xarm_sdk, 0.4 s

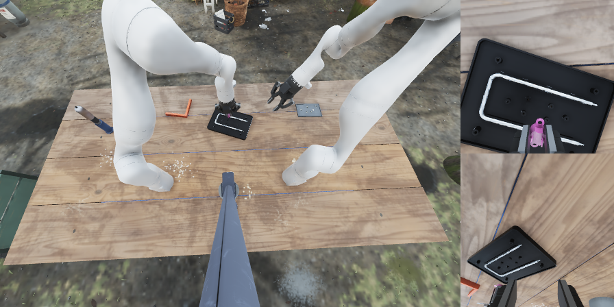R 397 -246 172, -15 51 -85, -88 -46 -13, 42. L 400 -18 108, 9 -8 -99, -6 -100 8, 15. Camera -104 -3 800, 36 -2 -93, -5 -100 0
right.set_servo_cartesian([397.1, -245.8, 172.1, -171.3, 31.2, -57.7])
right.set_gripper_position(418)
left.set_servo_cartesian([400.2, -18.5, 107.6, 175.4, -5.3, -2.9])
left.set_gripper_position(144)

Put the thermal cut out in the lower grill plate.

right.set_servo_cartesian([412.0, -302.4, 170.6, -178.0, 8.5, -59.8])
left.set_servo_cartesian([411.3, -8.8, 58.7, 179.9, -0.2, -7.2])
left.set_gripper_position(1)
